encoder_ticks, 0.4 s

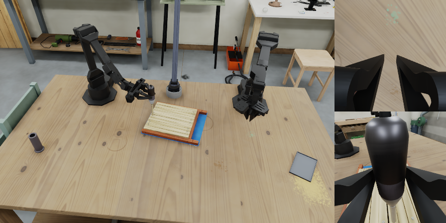R joints 54 -10 144 147 35 24, 252 -101 176, 29 93 -23, 95 -30 0, 36. L joints 15 -8 113 0 74 148, 359 392 151, 2 0 -100, 73 69 1, 17. Camera 1300 84 1005, -74 -7 -66, -10 100 0
2658,1940,3687,3717,2447,2320,36,2216,1955,3339,2046,2888,3735,17

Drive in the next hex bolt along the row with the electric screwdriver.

2657,1941,3691,3725,2450,2318,32,2216,1955,3339,2046,2888,3735,16
